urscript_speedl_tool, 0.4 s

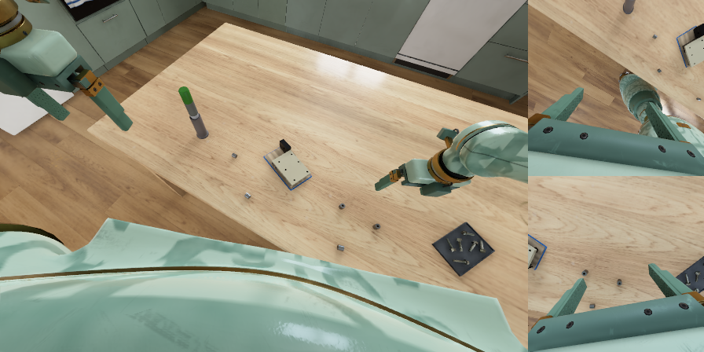R 366 462 201, -1 100 10, 100 2 -10, 110. L -289 236 233, 0 100 0, 98 0 -19, 110. Base. Camera 602, 0 89 46, 100 0 0

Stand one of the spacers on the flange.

speedl(in_tool([-0.046, 0.022, -0.005, -0.05, -0.20, 0.21]), a=5) # right
rq_move(0) # right
speedl(in_tool([0.000, 0.000, 0.000, 0.00, 0.00, 0.00]), a=5) # left
rq_move(0) # left
set_base([0.000, 0.000, 0.000])
